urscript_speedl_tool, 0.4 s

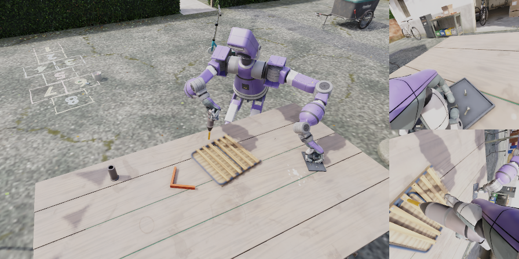R 84 841 1049, -9 63 -77, 91 36 19, 0, tips 70 93 79, 21 38 85, 5 39 74, -12 43 47. L 671 1062 953, -8 95 -30, -97 0 26, 5, tips 17 -33 107, 18 -61 108, 6 -43 74, -10 -40 66. Base. Camera 1063, -1 64 76, 100 1 0

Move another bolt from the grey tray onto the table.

speedl(in_tool([0.000, 0.000, 0.000, 0.00, 0.00, 0.00]), a=5) # right
rq_move(255) # right
set_thumb([0.000, 0.000, 0.000]) # right
set_index([0.000, 0.000, 0.000]) # right
set_middle([0.000, 0.000, 0.000]) # right
set_ring([0.000, 0.000, 0.000]) # right
speedl(in_tool([-0.002, 0.000, 0.005, 0.00, 0.00, 0.00]), a=5) # left
rq_move(243) # left
set_thumb([0.000, 0.000, 0.000]) # left
set_index([0.000, 0.000, 0.000]) # left
set_middle([0.000, 0.000, 0.000]) # left
set_ring([0.000, 0.000, 0.000]) # left
set_base([0.000, 0.000, 0.000])
